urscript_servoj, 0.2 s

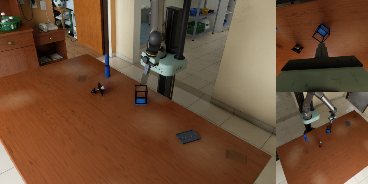R joints -31 21 11 113 -18 51 53, 404 255 229, 8 -16 -98, 0 99 -16, 0. Torso joints 536. Base. Camera 1292 1105 848, -59 -61 -53, -73 68 4
servoj([-0.5332, 0.3614, 0.1970, 1.9792, -0.3167, 0.8867, 0.9262])
rq_move(255)
set_torso([0.536])
set_base([0.000, 0.000, 0.0000])

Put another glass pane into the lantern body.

servoj([-0.4829, 0.4130, 0.1894, 1.9120, -0.2267, 0.9667, 0.9145])
set_base([0.000, 0.000, 0.0002])
